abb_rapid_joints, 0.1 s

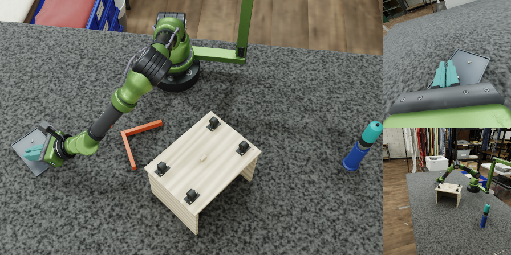R joints -5 58 -38 104 -93 33 -32, 386 -373 32, 4 -90 -44, -100 -2 -5, 6. Camera 894 192 1108, -52 -8 -85, -13 99 -1
MoveAbsJ [-4.8,58.5,-38.4,103.9,-92.5,33.5,-32.3], vmax, fine, tool0;
g_MoveTo 6.0;

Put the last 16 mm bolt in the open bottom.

MoveAbsJ [-7.2,54.5,-37.3,103.8,-89.0,36.3,-29.7], vmax, fine, tool0;
g_MoveTo 0.0;
